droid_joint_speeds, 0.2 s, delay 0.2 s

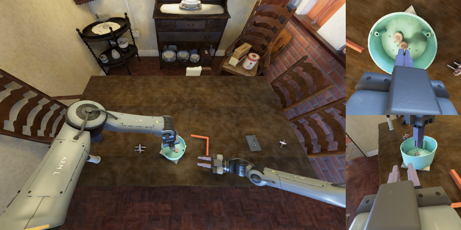R joints 53 68 -120 109 13 30 38, 302 -158 136, 18 93 -31, 98 -18 0, 24. L joints 85 7 -124 90 -50 -1 6, 405 3 92, -6 -10 -99, -23 97 -8, 4. Torso joints 743. Base. Head 0 62. Camera 224 0 857, 47 0 -88, 0 -100 0

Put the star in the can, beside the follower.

[0.00, 0.00, 0.00, 0.00, 0.00, 0.00, 0.00, 0.75, -0.02, -0.01, -0.01, -0.02, 0.01, -0.01, -0.01, 1.00, 0.000, 0.000, 0.000, 0.00, 0.00, 0.00]
